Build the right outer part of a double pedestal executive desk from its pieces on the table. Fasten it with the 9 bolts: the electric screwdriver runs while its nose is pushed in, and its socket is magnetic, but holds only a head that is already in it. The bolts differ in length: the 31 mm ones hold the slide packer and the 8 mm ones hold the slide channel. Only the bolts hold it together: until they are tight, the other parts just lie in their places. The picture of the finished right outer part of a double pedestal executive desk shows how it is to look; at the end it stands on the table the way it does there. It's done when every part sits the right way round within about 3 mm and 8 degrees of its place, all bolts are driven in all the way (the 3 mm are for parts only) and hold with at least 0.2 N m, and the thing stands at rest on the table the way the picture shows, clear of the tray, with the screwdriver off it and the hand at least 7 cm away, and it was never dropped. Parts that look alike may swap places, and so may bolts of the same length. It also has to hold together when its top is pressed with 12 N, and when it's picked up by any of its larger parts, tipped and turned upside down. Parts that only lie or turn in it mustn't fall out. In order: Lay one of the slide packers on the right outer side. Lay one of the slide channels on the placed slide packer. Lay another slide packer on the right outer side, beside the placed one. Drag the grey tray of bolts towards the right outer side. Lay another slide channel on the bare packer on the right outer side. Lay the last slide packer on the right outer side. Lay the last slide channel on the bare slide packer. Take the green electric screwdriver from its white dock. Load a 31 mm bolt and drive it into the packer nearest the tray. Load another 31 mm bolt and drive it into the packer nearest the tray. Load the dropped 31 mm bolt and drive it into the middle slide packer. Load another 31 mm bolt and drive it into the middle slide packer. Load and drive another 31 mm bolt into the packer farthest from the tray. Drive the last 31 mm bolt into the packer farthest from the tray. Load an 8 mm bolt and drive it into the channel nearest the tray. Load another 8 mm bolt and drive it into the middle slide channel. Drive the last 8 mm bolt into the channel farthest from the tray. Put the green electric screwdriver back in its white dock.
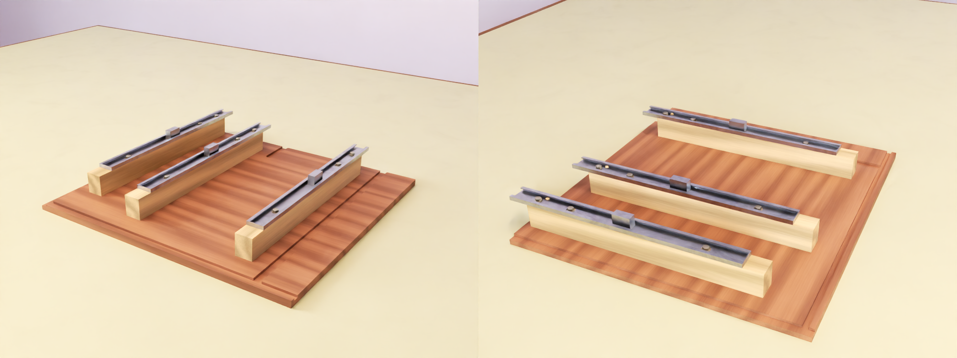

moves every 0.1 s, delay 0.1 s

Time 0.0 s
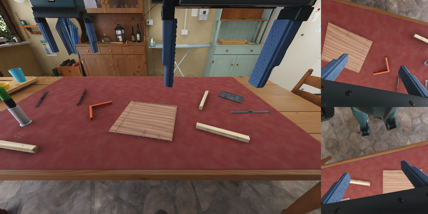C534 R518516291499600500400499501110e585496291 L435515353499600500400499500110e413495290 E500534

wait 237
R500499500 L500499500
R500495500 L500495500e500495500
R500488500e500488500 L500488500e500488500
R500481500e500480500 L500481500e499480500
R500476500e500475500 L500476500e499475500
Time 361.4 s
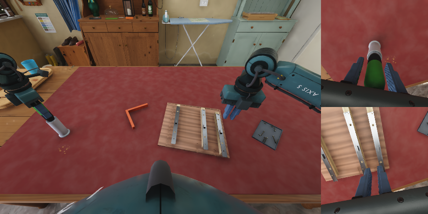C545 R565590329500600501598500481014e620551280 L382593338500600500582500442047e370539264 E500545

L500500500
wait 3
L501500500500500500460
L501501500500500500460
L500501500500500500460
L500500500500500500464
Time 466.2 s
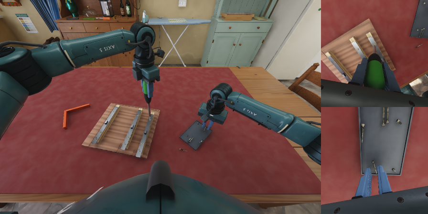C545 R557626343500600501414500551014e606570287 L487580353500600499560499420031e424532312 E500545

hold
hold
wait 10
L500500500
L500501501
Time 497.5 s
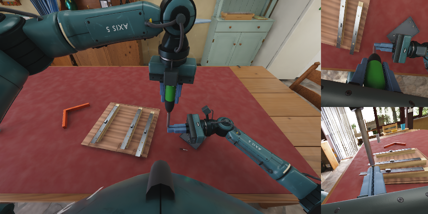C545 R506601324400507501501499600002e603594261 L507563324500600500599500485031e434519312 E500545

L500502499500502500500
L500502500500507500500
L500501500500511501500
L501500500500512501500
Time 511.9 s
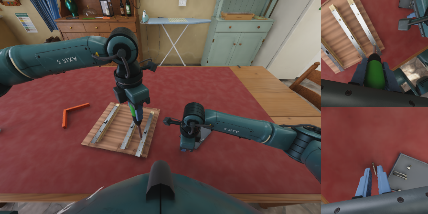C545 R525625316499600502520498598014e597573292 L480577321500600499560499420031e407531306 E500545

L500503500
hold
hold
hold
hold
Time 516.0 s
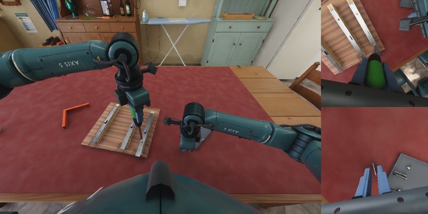C545 R525625316499600502520498598014e597573292 L480579320500600499560499420031e407532306 E500545

L500501500
hold
hold
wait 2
Le500509501
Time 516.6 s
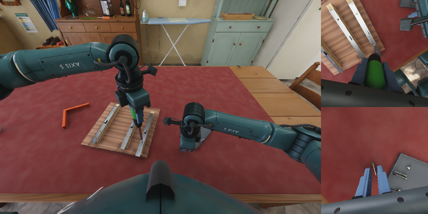C545 R525625316499600502520498598014e597573292 L480579320500600499560499420031e407532306 E500545

L500501500
L500504500
L501505500
L500505500
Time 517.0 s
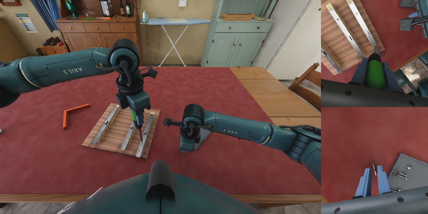C545 R525627316499600502520499598014e597574292 L480582320500600499560499420031e407537306 E500545

L500505500
L500505500
L500506500
L500506500
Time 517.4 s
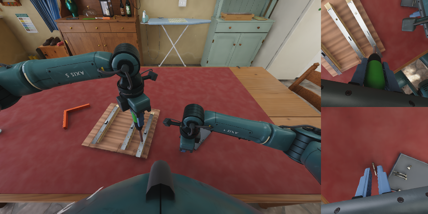C545 R525627316499600502520498598014e597574292 L480584320500600499560499420031e407538306 E500545

L500505500
L500505500
L500505500
L500506500
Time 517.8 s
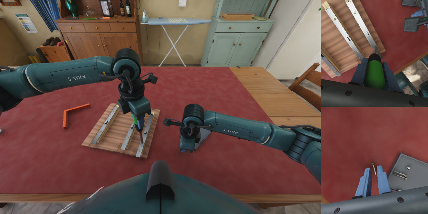C545 R525627316499600502520498598014e597574292 L480587320500600499560499420031e407540306 E500545

hold
hold
L500504499
hold
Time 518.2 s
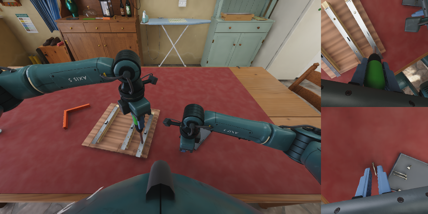C545 R525627316499600502520498598014e597574292 L480587321500600499560499420031e407540306 E500545

hold
L500504500e500513499
L500505500
hold
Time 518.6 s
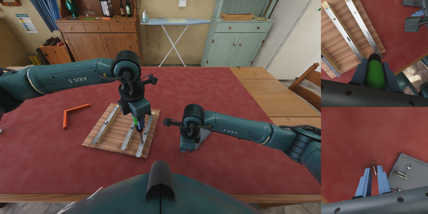C545 R525627316499600502520498598014e597574292 L480588320500600499560499420031e407543306 E500545

hold
L500505500
R500500500
hold
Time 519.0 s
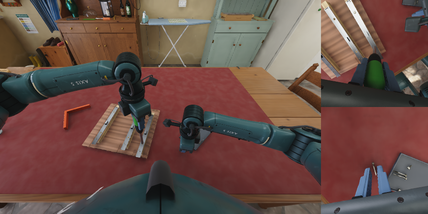C545 R525628316499600502519498598014e597574292 L481589321500600499560499420031e407544306 E500545

hold
L500505500
hold
hold
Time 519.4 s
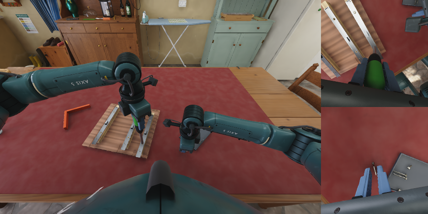C545 R525628316499600502519498598014e597574292 L481589321500600499560499420031e407544306 E500545

L500505500
L500505500500500499500
hold
L500505500
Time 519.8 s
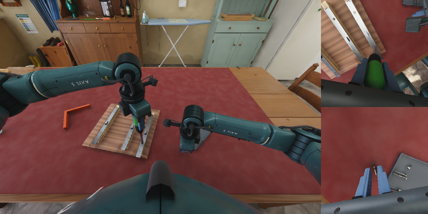C545 R525628316499600502520498598014e597574292 L480589321500600499560499420031e407544306 E500545

hold
hold
L500505500
hold
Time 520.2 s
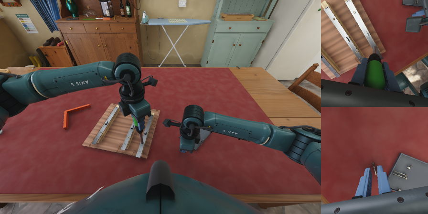C545 R525628316499600502520498598014e597574292 L480589321500600499560499420031e407544306 E500545

hold
L500506500
hold
hold
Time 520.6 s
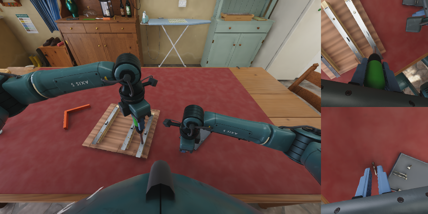C545 R525627316499600502520498598014e597574292 L480589321500600499560499420031e407544306 E500545

hold
hold
hold
hold
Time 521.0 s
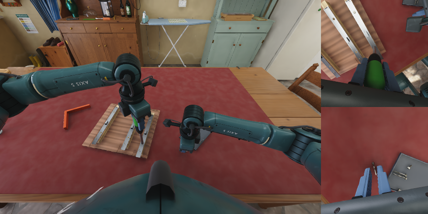C545 R525627316499600502520498598014e597574292 L480589321500600499560499420031e407544306 E500545

hold
R500500500499500499496
R500503500
R500508500500500500500 L500505500
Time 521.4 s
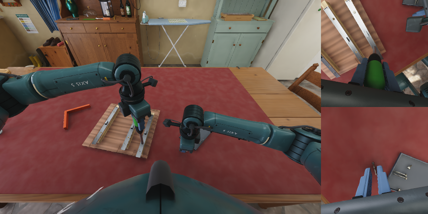C545 R525628316500600501520499598009e596574292 L480590321500600499560499420031e407544306 E500545

R500509500
R501508500
R500505500 L500506500
R500502500
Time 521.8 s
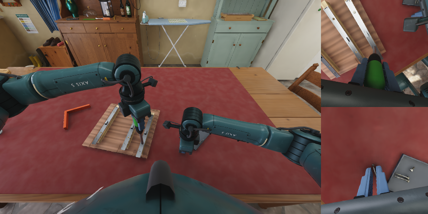C545 R525631316499600501520499598009e597576291 L480590321500600499560499420031e407544306 E500545

hold
hold
hold
R500501500
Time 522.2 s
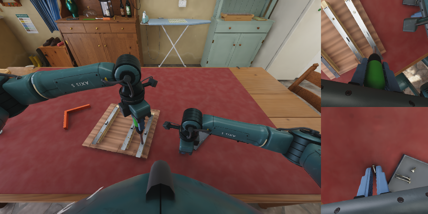C545 R525631316499600501519499598009e597576291 L480590321500600499560499420031e407544306 E500545

R501503501
R501504501501500500500
hold
R501504501500500500490 L501506500
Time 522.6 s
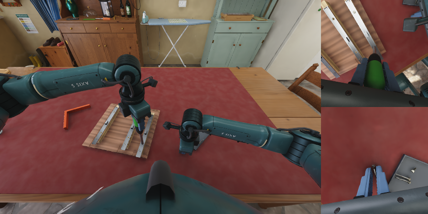C545 R525632316499600502519498598010e597576291 L480590321500600499560499420031e407544306 E500545

hold
R501503501
hold
R501502503
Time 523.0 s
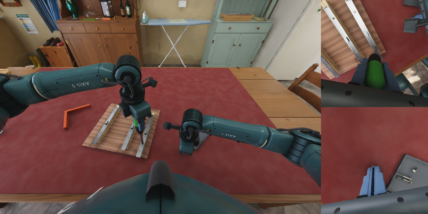C545 R525632316499600501519499598002e597576291 L481590321500600499560499420031e407544306 E500545

hold
hold
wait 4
L500505500
L500502500
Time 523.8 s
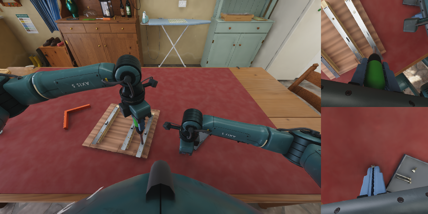C545 R525632316499600501519499598002e597576291 L481590321500600499560499420031e407544306 E500545

L500499500
L500497500
L500496500
L500495500
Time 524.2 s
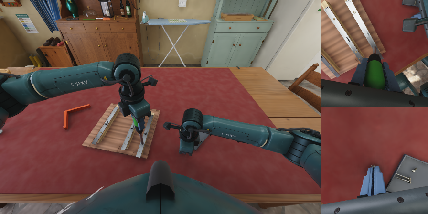C545 R525631316499600501519499598002e597576291 L480589320500600499560499420031e407544306 E500545

L501494500
L501496500
hold
hold
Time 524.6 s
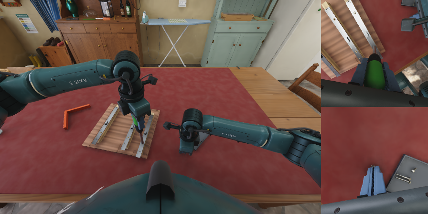C545 R525632316499600501519499598002e597576291 L481588320501600499560499420031e407543306 E500545

L499499500
hold
hold
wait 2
Le501506500
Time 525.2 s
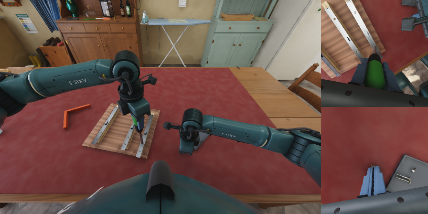C545 R525632316499600501519499598002e597576291 L480588320501600499560499420031e407543306 E500545

hold
hold
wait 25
R500501501 L501498500
R500498501 L501496500
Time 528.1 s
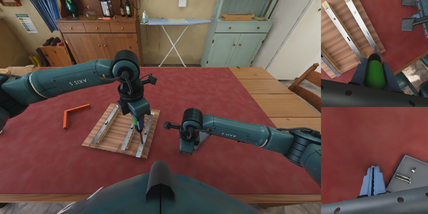C545 R525631316499600501519499598002e597576291 L480587320501600499560499420031e407544306 E500545

R500493501501500502500 L500493500
R499487500500499505500 L500491500
R497483500500498509500 L500488500
R495481501500498516500 L502485501500497500500
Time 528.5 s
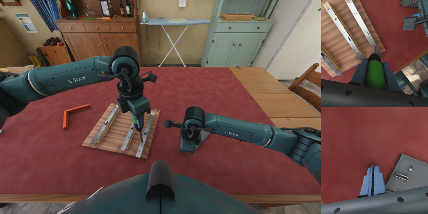C545 R525627316494600502518499598002e600574289 L480584320501600499560499420031e407543306 E500545

R493481502500498522500 L504481501500493500500e503480502
R491482502501497526500e527498476 L507475501500488500500
R489483502501496529500 L511469502501483500500e511475505
R488483503501496530500 L516466502500480501500e516463505
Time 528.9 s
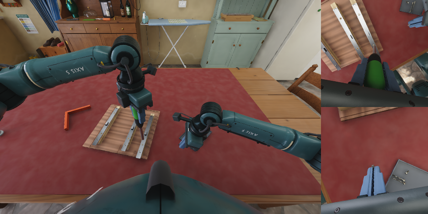C545 R521619317461592502513504599002e611573280 L483575321501600499571499429031e411535308 E500545

R488480505502497529500 L523463503500478501500
R487483505502498529500 L528469503500477500500e528472506
R486485507503498529500 L531476505500478500500
R487487508503498528500 L533482505501479500500
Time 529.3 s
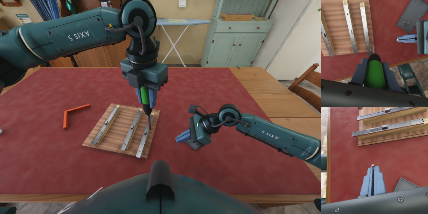C545 R515611319425566502507505600002e615575270 L493561322500600499590499457031e423521310 E500545

R486488508503498528500 L532488504501482500500
R486489508503499527500 L526496503500486500500
R487491508503499525500 L517503503500490500500
R489493507503499522500 L509507502501495499500
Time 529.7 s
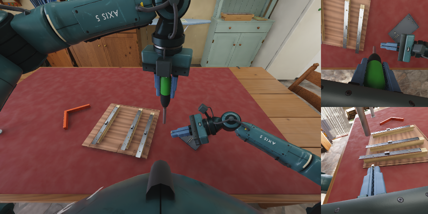C545 R509606323405530502503502600002e609587264 L506557324500600500598500481031e434518312 E500545

R492494505503500517500 L504508501500498499500
R495496503502500511500 L501507500500499500500
R497498501501500506500 L500504500
hold
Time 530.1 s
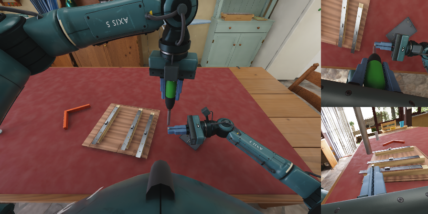C545 R507604325400507502502499600002e603594261 L508561324500600500599500484031e435519312 E500545

R499499500500500501500 L500500500
hold
hold
hold
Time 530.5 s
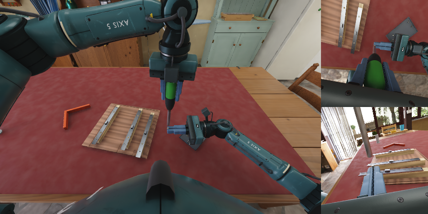C545 R506603325400506502502499600002e603594261 L508561325500600500599500484031e435519312 E500545

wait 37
L500501499
L500506499
L500509500
L500508500
L500505500
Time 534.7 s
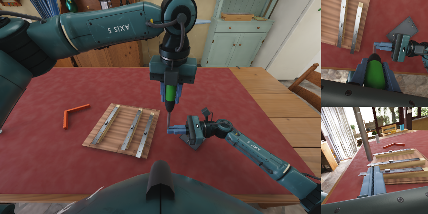C545 R506603325400506502502499600002e603594261 L508564324500600500599500484031e434521312 E500545

hold
hold
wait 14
L500500501
L500501501
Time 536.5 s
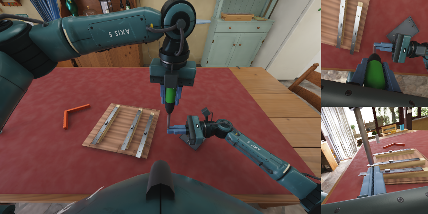C545 R506603325400506502502499600002e603594261 L508565324500600500599500484031e434521313 E500545

L500502500
L500502500
L499501500
L500501500500502500500
